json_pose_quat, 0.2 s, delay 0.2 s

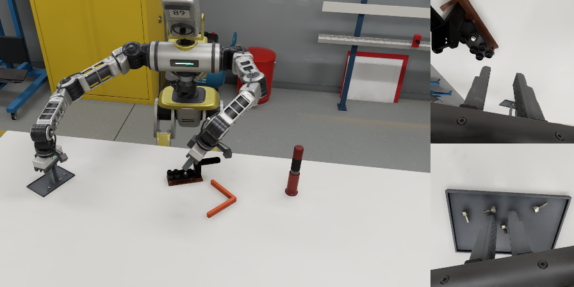R 514 -464 17, 0 0 -100, 96 -26 0, 17. L 560 50 148, -19 -46 -87, 93 -37 0, 32. Base. Camera 1684 150 1055, -81 -1 -59, -3 100 2
{"right": {"position": [0.514, -0.464, 0.017], "rotation": [0.001, -0.795, -0.607, 0.001], "gripper": 0.017}, "left": {"position": [0.560, 0.050, 0.148], "rotation": [0.145, 0.801, 0.540, -0.214], "gripper": 0.032}, "base": [0.000, 0.000, 0.000]}

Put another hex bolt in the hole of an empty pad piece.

{"right": {"gripper": 0.000}}
